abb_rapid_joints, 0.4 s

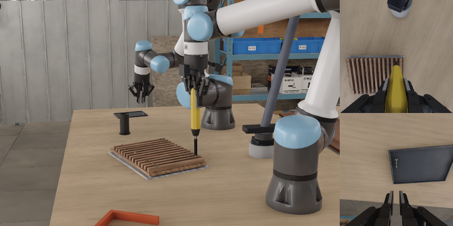R joints -58 4 139 160 98 23, 375 -734 73, 4 -31 -95, 99 13 0, 12. L joints 39 -14 120 106 89 -120, 263 79 229, -2 -1 -100, -35 94 0, 29. Camera 569 1569 539, -14 -96 -23, -99 15 0
T_ROB_R: MoveAbsJ [-57.8,4.3,138.8,159.6,97.9,23.5], vmax, fine, tool0;
T_ROB_R: g_MoveTo 12.4;
T_ROB_L: MoveAbsJ [39.0,-14.2,119.9,105.5,89.5,-120.4], vmax, fine, tool0;
T_ROB_L: g_MoveTo 28.6;

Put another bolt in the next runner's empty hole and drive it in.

T_ROB_L: MoveAbsJ [39.0,-14.1,120.2,105.8,89.4,-120.5], vmax, fine, tool0;
T_ROB_L: g_MoveTo 19.4;
